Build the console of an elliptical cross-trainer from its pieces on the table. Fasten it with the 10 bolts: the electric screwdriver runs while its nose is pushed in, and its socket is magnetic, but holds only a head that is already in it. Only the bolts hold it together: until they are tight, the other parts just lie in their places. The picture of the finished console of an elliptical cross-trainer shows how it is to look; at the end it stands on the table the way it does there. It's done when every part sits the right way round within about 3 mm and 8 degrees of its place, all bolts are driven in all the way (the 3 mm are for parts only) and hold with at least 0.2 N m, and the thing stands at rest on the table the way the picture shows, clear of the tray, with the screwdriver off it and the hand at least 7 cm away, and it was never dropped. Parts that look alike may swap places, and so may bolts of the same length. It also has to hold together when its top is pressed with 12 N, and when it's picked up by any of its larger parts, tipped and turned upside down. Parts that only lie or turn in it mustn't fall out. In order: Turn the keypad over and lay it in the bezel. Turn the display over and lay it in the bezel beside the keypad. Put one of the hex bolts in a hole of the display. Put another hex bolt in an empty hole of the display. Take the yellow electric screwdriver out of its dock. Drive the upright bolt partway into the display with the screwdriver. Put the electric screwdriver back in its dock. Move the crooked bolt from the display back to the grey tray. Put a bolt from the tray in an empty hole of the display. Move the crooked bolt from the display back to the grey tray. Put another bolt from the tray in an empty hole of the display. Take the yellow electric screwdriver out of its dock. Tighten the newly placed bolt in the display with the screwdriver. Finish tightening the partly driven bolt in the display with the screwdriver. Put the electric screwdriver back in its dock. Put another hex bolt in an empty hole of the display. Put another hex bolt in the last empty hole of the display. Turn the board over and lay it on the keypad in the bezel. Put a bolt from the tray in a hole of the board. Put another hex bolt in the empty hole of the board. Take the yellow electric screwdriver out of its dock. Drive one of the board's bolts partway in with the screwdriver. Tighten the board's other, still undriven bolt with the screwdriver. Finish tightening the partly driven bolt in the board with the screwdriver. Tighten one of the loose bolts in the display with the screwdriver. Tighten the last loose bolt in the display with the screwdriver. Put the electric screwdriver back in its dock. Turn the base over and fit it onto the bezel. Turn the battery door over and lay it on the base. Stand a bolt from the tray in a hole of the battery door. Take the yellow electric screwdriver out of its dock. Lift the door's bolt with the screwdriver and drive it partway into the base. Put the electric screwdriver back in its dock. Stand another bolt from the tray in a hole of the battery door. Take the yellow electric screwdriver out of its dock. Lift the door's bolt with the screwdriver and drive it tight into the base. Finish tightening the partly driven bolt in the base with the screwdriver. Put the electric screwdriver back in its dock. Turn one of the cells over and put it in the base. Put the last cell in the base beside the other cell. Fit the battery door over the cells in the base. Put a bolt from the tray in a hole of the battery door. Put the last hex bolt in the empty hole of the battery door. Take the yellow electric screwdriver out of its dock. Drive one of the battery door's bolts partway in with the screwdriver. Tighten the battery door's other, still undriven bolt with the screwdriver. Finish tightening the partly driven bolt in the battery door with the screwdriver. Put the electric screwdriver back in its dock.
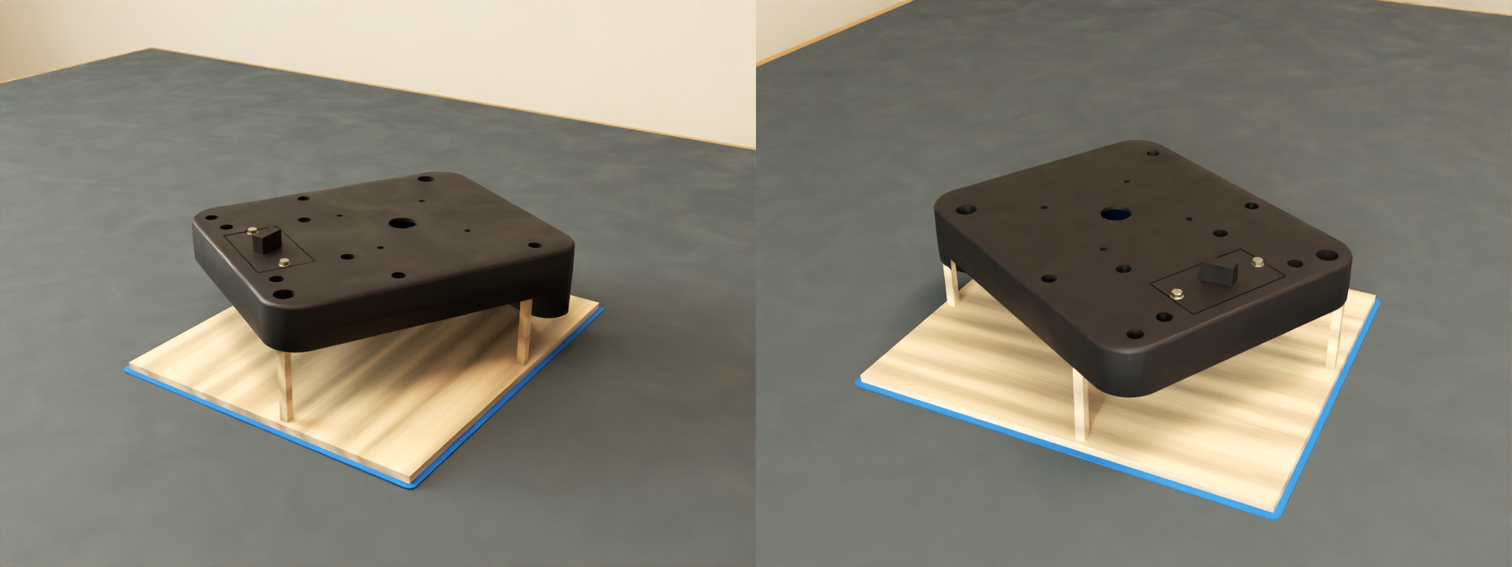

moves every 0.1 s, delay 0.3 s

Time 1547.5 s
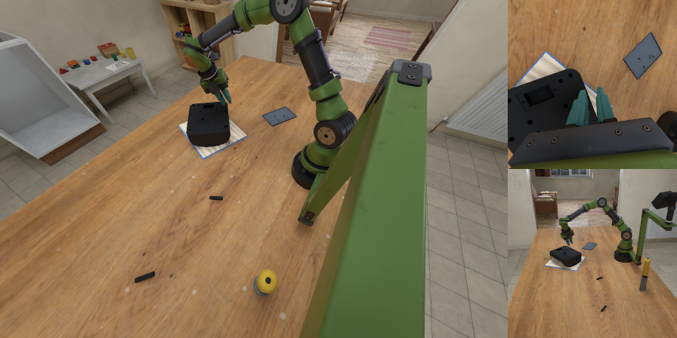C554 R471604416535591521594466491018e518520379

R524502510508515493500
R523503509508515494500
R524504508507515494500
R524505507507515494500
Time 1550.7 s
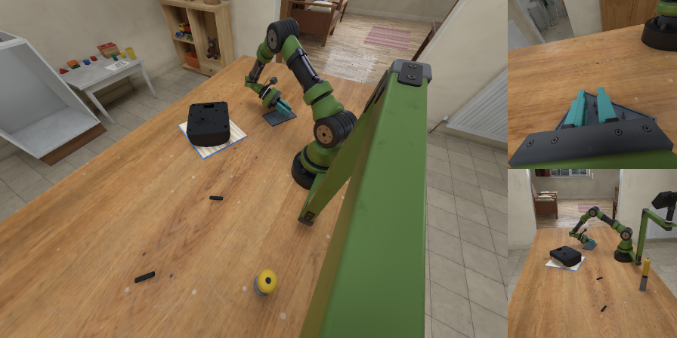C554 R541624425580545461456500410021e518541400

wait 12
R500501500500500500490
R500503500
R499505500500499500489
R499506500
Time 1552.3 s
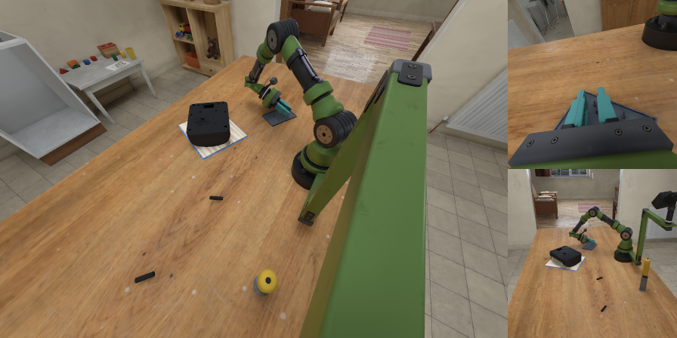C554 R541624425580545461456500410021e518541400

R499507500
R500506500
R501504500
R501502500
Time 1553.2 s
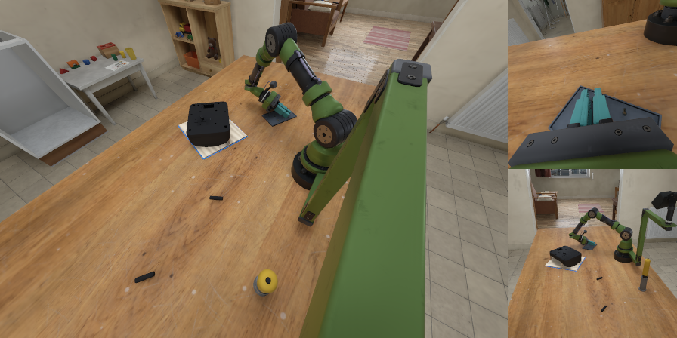C554 R540628425581545462457500410010e517543401

hold
hold
hold
hold
hold
hold
hold
hold
hold
hold
R500500500500500500489
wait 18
R498493499500500501500
R495483498501500502500
R484478495502499506500
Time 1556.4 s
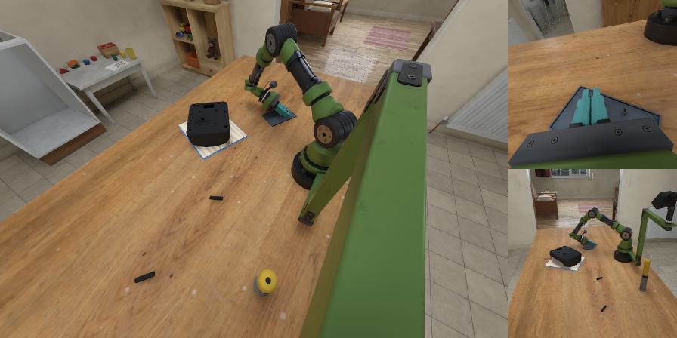C554 R540628425581545462457500410006e517543401

R470477491503497512500
R461480487504496516500
R459484486505497517500
R459487486505497517500
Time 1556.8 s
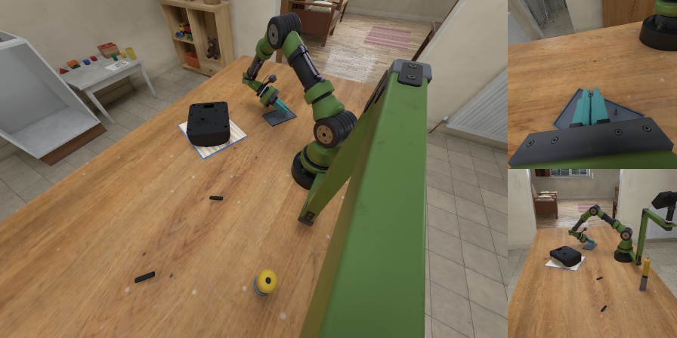C554 R535620424578552464459499409006e518537398

R458488486505496517500
R457488485505496517500
R458489484504497517500
R459489484504497517500
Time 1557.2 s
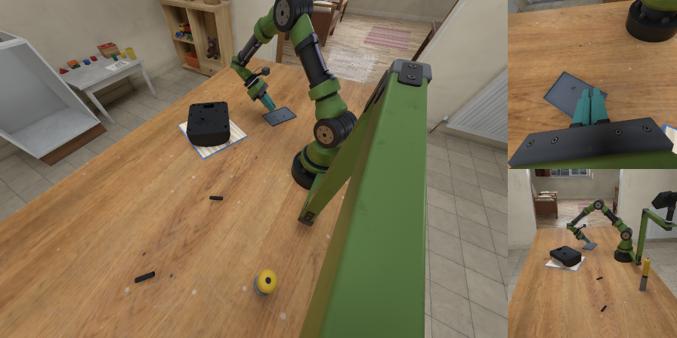C554 R517613417563572473465496407006e521525388

R459490485505496517500
R459491486505496517500
R461492487505496518500
R462494486505496518500
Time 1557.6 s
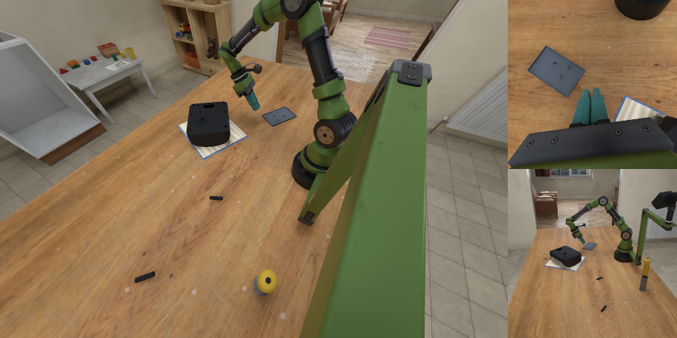C554 R499608410544588482471495404006e524517380

R461495486505497517500
R459495487504497517500
R457495487504496518500
R458498487505496517500
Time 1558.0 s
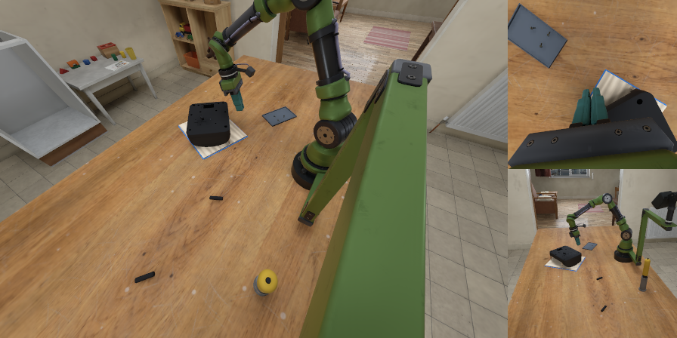C554 R481605404520598491479496402006e527512374

R459500488505496516500
R466503490504497514500e499501501
R476507493503498510500
R487508496502499506500
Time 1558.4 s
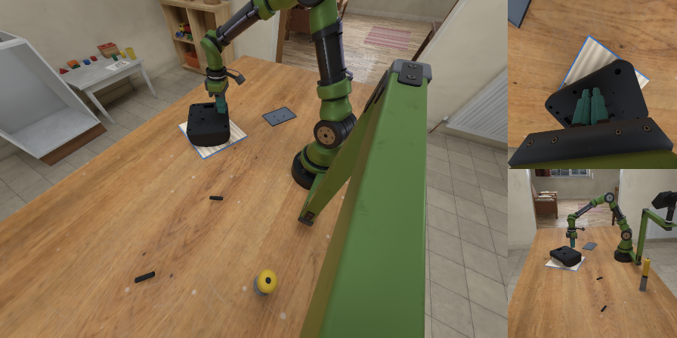C554 R463604398495600499485498401006e528510370

R494508498500499503500
R498507500
R499505501500500500500
hold
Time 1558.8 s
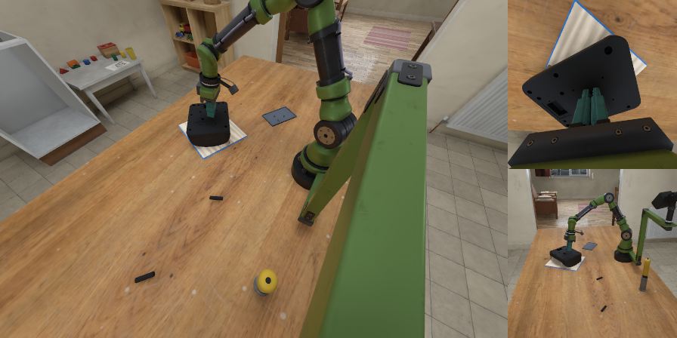C554 R453606396482598502488500401006e527511370

R500501501
hold
hold
hold
hold
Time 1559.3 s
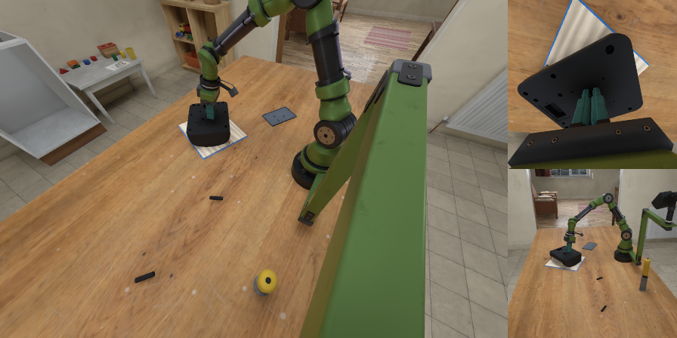C554 R453608396481598502488500401006e526512371

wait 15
R500500499499500500500
hold
hold
R500502500
R499503500
R499503499
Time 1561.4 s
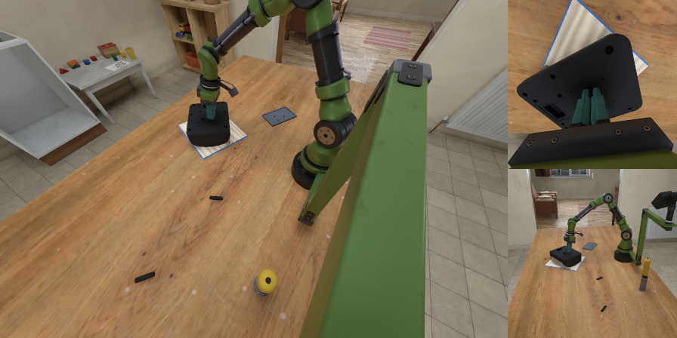C554 R453608396481598501488499401006e526512371

hold
R500501500
hold
hold
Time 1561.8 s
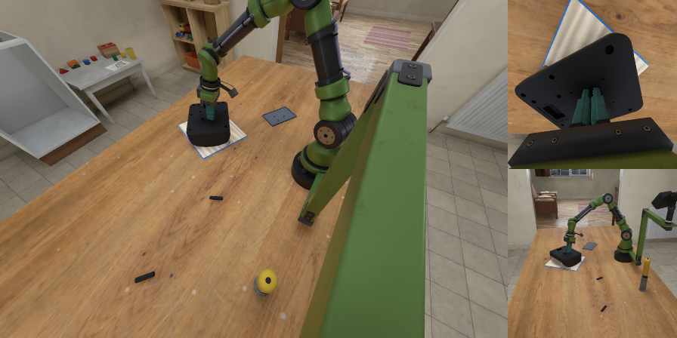C554 R453609395481598501488499401006e525512372

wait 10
R500500500500500500514
R500500500500500500508
hold
hold
hold
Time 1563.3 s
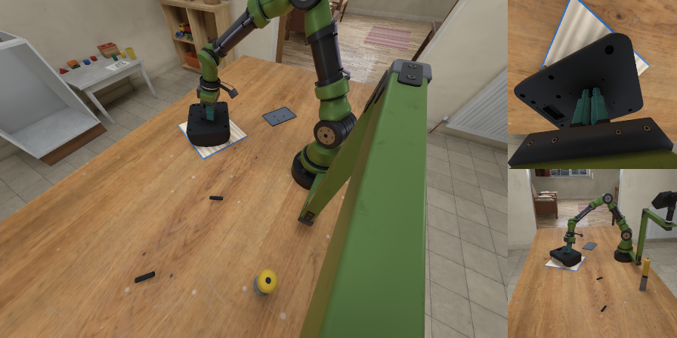C554 R453610395481598501488499401006e525512372

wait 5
R500499500500500500504
R500495500
R500491500500500500509
R501492500
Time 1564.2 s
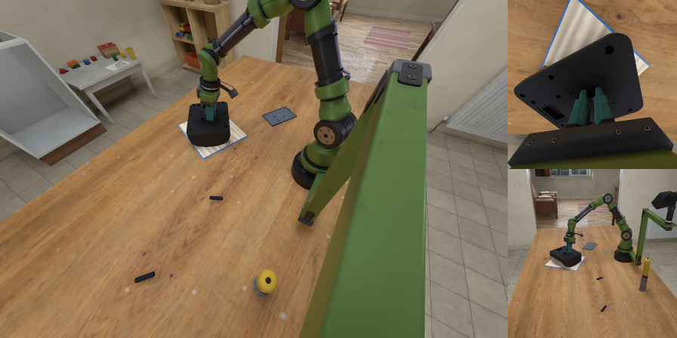C554 R453610395481598501488499401014e525512372

R501494501
R500496500
R499497500
hold
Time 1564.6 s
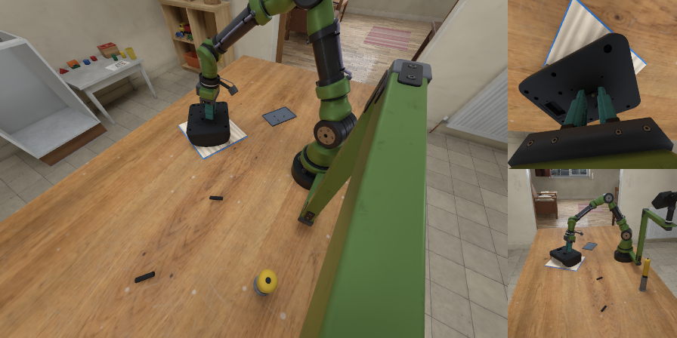C554 R453606395481598501488499401023e526511371

R500499500500500500505
hold
hold
R500501500500500500497
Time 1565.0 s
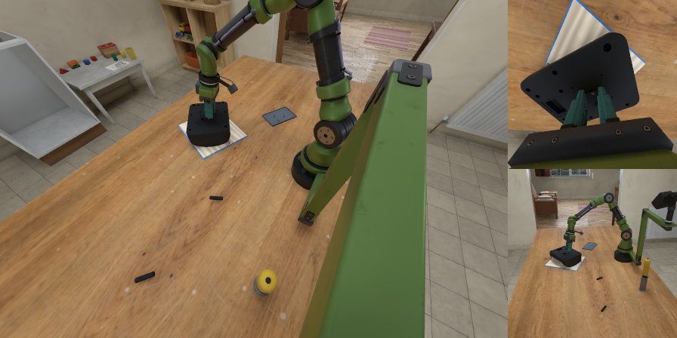C554 R453605396481598501488499401023e527511371

hold
hold
hold
hold
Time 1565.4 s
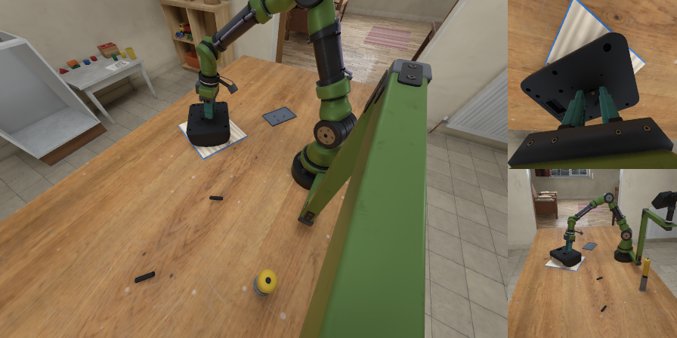C554 R453605396481598501488499401027e527511371

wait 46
R501499499
R502497495500501499500
R504495490499502498504
R507496482497503496500
R509498474496504494508
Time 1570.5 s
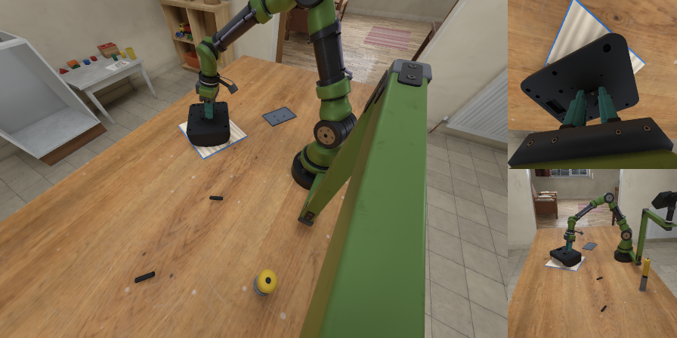C554 R453605395482598501488499401025e527511370

R514499465495506491500
R518498457493508490509
R518496453493509489500
R518495450493508489504
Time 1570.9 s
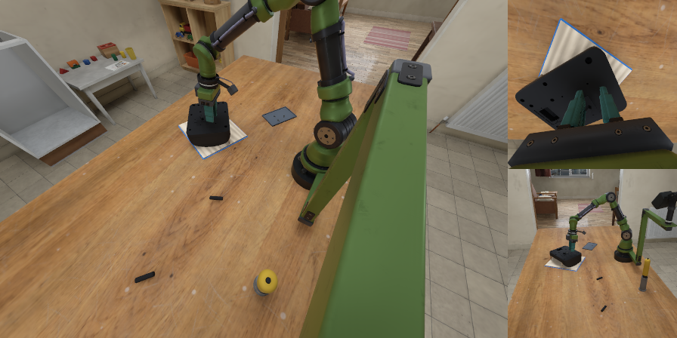C554 R457604386489599497482495402033e528509367

R519495449492508489500
R519496449492508488505
R517497448493508488500
R514497448493509489505
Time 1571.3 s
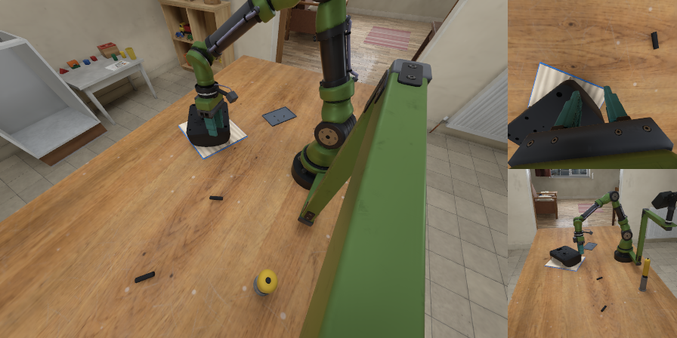C554 R465602365504599487469489406042e529507360

R515497449492509489500
R517497451492508489504
R517496452492508489500
R516495452493509489503
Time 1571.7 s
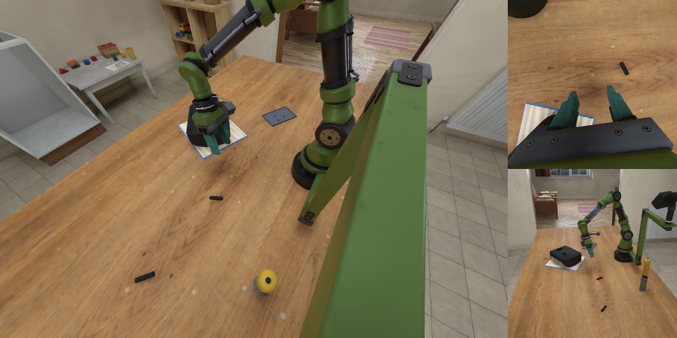C554 R472600342518595475454486412052e528506356

R515495452493509489500
R515496451492508489500
R515496450492508489500
R516495450493508489500
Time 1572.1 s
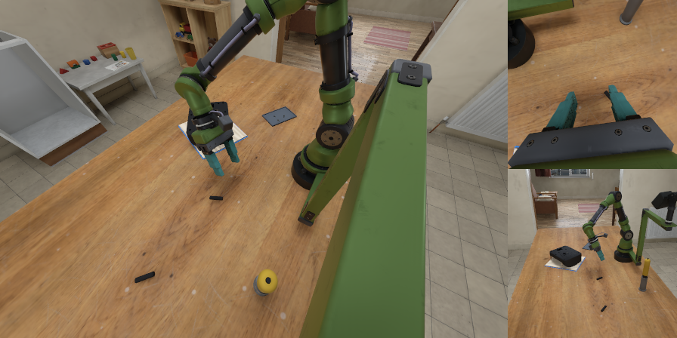C554 R480599320530588462441486421059e527506353

R516495450493509489500
R515496450492509489504
R515496450492509489500
R516495449492508490500e489505496
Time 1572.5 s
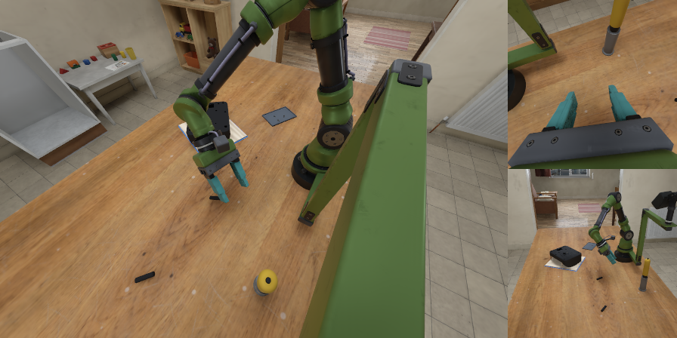C554 R487596296539575447428490432059e523507350

R514495453493508491500
R511495461494508491504
R508495470495506493497
R504496478496504495500
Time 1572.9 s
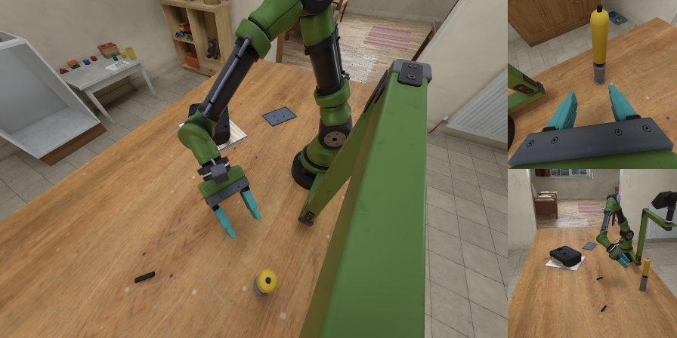C554 R494595276543563436420494441063e519509348

R502497485497503497500
R502498490
R502498494499501499500
R502498497
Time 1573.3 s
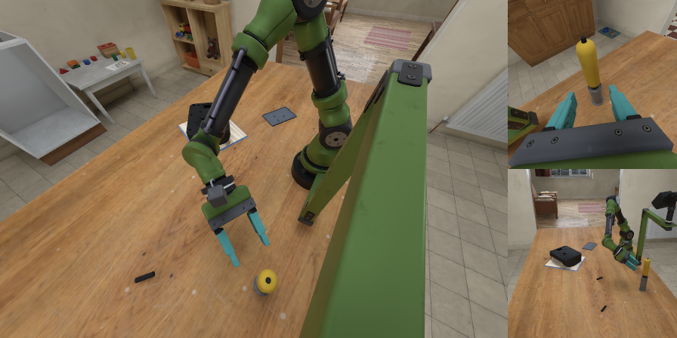C554 R497593264544555428415500448060e515511345

R501499499
R500500499
hold
hold
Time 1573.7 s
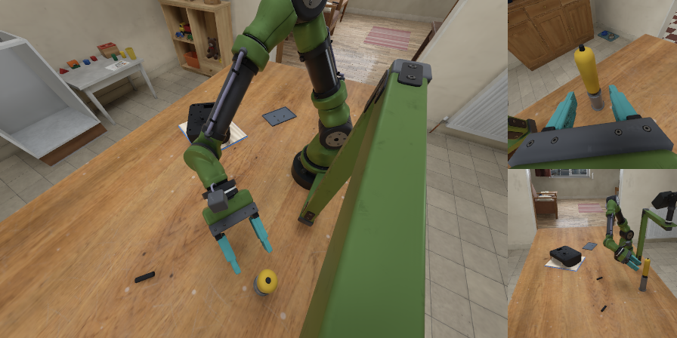C554 R498592261543553427414500449060e515511345

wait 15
R501501499
R505505494
R508509489
R509511486
R509512486
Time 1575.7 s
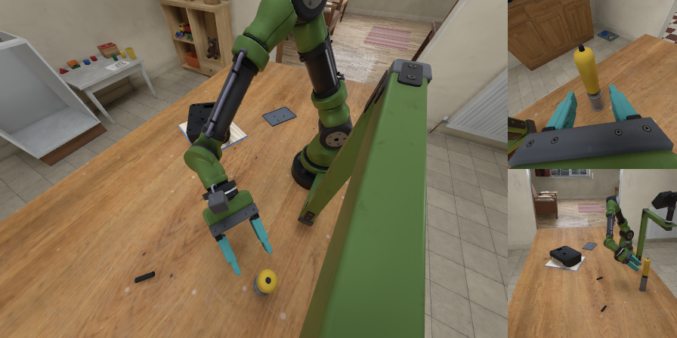C554 R498592261543553427414500449060e515511344

R508510488
R506507491
R504504493
R503502495
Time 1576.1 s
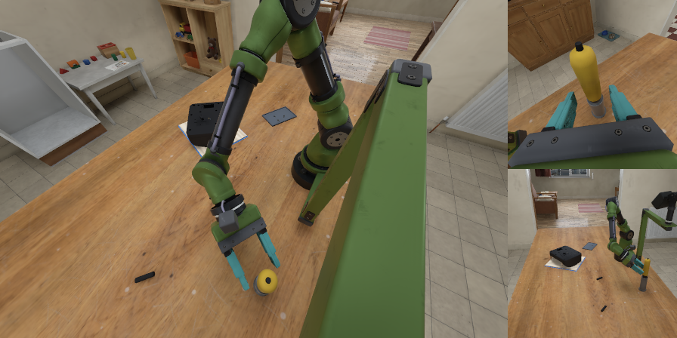C554 R502597255543553427414500449060e511513342

R502501496
R502501497
hold
R500500500
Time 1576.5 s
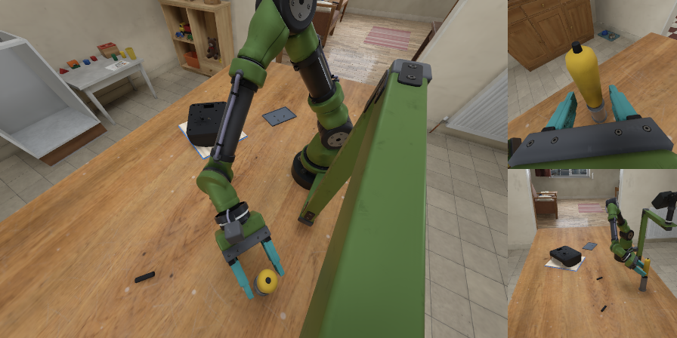C554 R504599252543553427414500449060e510514340

R499500501500500500460
R499500500500500500460
R500500500500500500460
hold
R500500500500500500460
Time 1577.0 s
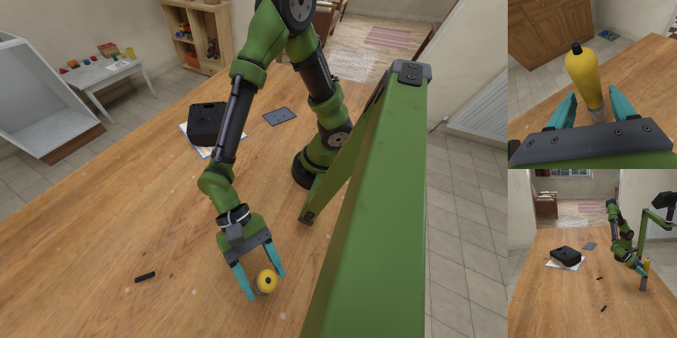C554 R504599252543553427414500449060e510514340

R500500500500500500461
hold
hold
R500500500500500499500
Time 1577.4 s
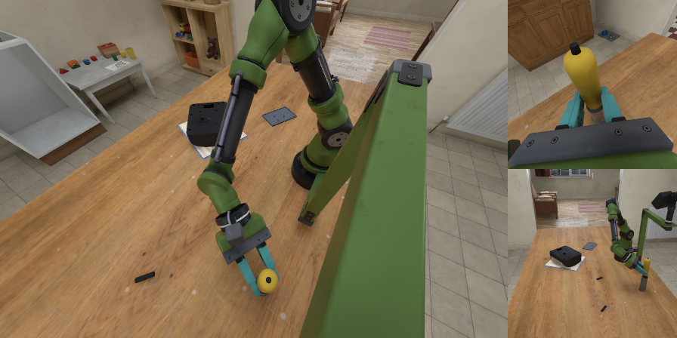C554 R504599251543553427414500449033e510514340

hold
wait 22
R500496500
R500487500
R499475501
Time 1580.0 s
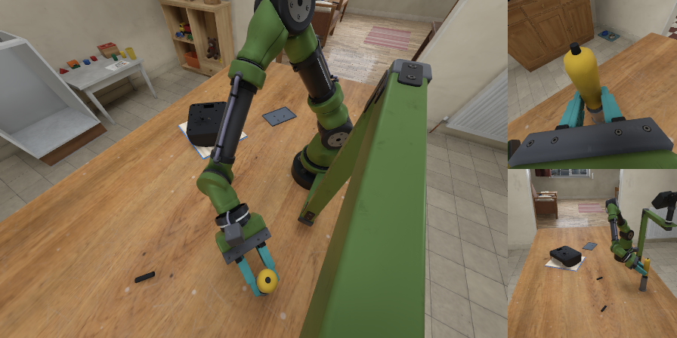C554 R504599251544553427414500449033e509515340

R498462502
R499457501
R500463499
R500471501499501500500
